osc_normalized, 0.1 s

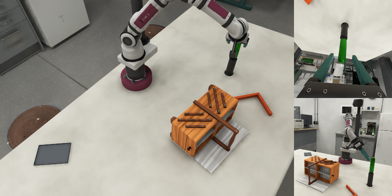R 383 303 231, -13 65 -75, -98 -21 -1, 62. Camera 645 -603 921, -44 45 -78, 77 64 -6

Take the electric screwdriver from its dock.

[0.003, 0.002, -0.006, 0.000, 0.000, 0.000, -0.54]
